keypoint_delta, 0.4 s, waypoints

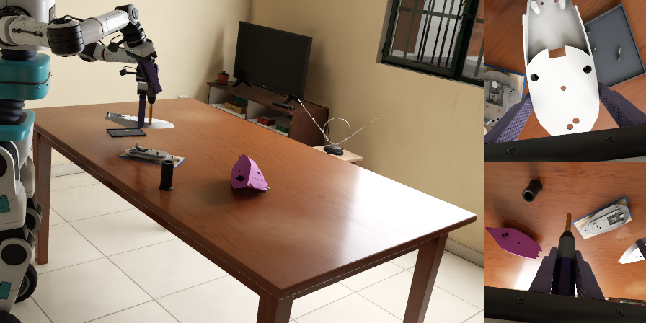R -243 415 1881, 37 89 28, -60 -1 80, 29. L -337 645 2251, 1 99 -11, -15 11 98, 111. Base. Camera 726, 4 32 95, 99 -12 0

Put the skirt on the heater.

R500499499494500509506500493 L545501340536489511456513530 B500500500
